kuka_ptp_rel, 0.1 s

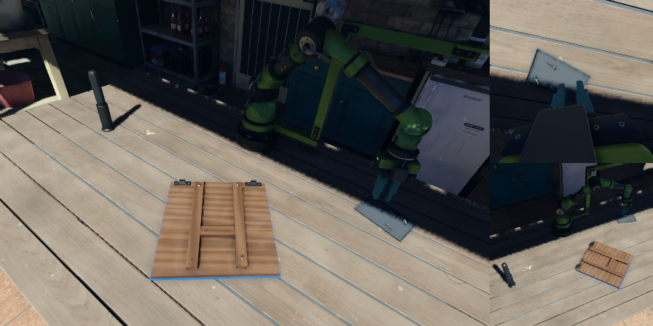R joints -54 40 35 88 -51 68 59, 113 476 86, 8 4 -100, 37 -93 -1, 21. Camera 792 431 593, -67 -40 -62, -57 82 8

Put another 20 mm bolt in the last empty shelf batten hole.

PTP_REL {A1 -0.49, A2 4.66, A3 3.01, A4 -5.08, A5 -4.01, A6 3.70, A7 -3.79}
